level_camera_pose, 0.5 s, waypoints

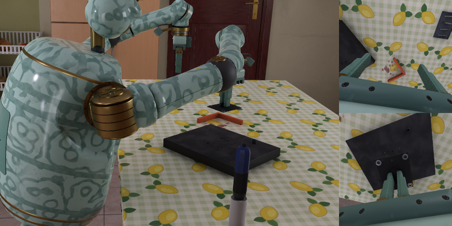R 201 435 1479, 0 100 0, 64 0 -77, 9. L 49 384 1770, 0 100 0, 1 0 100, 110. Base. Camera 617, 1 31 95, 100 -4 0
R550609620500600500564500423009 L512596693500600500501500600110 B500500500

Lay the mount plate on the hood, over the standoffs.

R550625620500600500570500428000
